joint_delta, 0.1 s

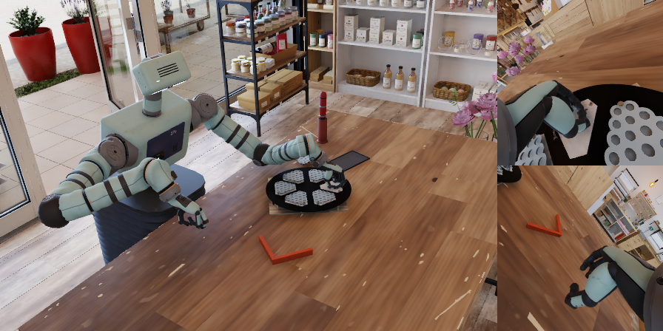R joints 56 85 -23 130 97 -91 77, 504 -260 147, 0 0 -100, 98 17 0, 18, tips 14 18 91, 14 60 92, 5 36 62. L joints 52 29 -2 91 44 -116 104, 665 311 25, 19 -18 -97, -64 -77 2, 0, tips 15 -33 90, 16 -44 91, 5 -37 56. Torso joints 124. Base. Camera 1402 -1101 1007, -55 68 -48, 80 59 -7

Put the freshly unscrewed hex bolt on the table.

R502498498498499499500501t500500500i500500500m500500500 L500497498496490505497500t500498499i500501500m500500500 B500500500
